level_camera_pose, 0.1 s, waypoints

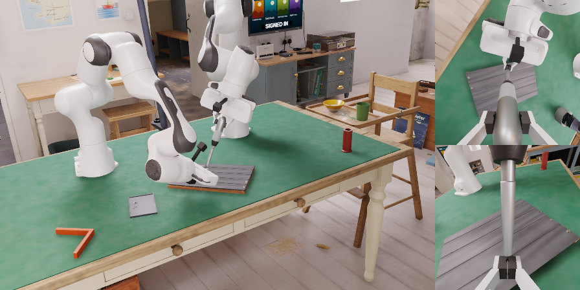R -89 709 1483, 55 38 74, 73 21 -65, 1. L -14 534 1512, -36 93 -12, -86 -28 43, 30. Camera 797, -2 38 92, 100 5 0
R478677621555538574573521435001 L496634628464593488414472543030

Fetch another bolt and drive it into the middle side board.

R479676621554539574574519436000 L496634628465593489414473544000
